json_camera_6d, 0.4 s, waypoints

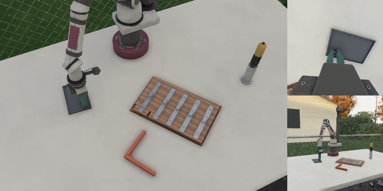R -247 27 1251, 0 55 83, -48 -73 49, 9. Camera 1071, 0 -56 -83
{"arm": {"position": [-0.247, 0.027, 1.251], "rotation": [-0.880, 0.393, -0.267, -0.475, -0.733, 0.486], "gripper": 0.009}}

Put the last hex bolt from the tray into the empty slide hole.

{"arm": {"position": [-0.247, 0.025, 1.248], "rotation": [-0.880, 0.393, -0.267, -0.475, -0.733, 0.488], "gripper": 0.023}}
